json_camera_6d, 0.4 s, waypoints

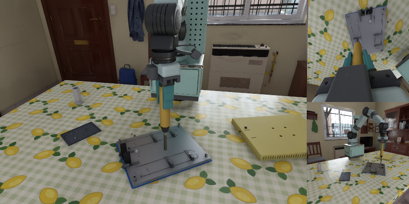R 33 -1 586, 4 88 46, -37 -42 83, 31. Camera 1282, -4 -88 -46
{"arm": {"position": [0.033, -0.001, 0.586], "rotation": [-0.927, 0.207, -0.314, -0.374, -0.418, 0.828], "gripper": 0.031}}

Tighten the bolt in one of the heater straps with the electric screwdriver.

{"arm": {"position": [0.045, 0.005, 0.588], "rotation": [-0.927, 0.208, -0.313, -0.374, -0.416, 0.829], "gripper": 0.000}}
